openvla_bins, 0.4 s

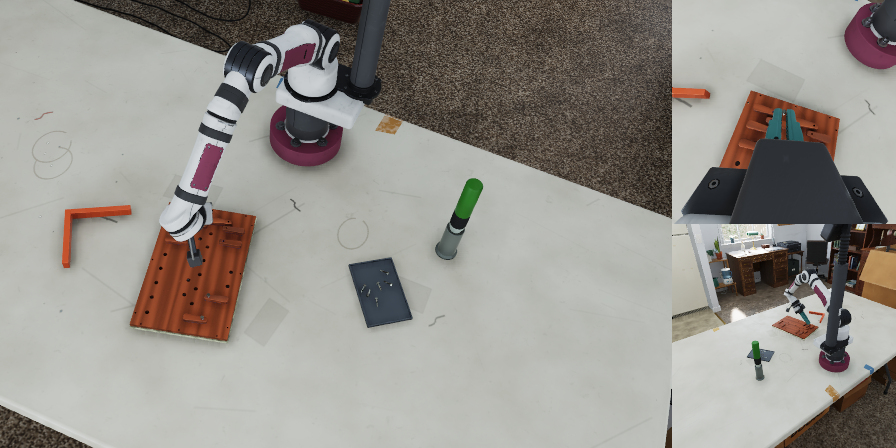R -284 -30 1434, -9 -9 99, 100 -5 8, 6. Camera 1255, 11 -57 -82

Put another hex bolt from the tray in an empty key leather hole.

116 130 139 127 129 158 0
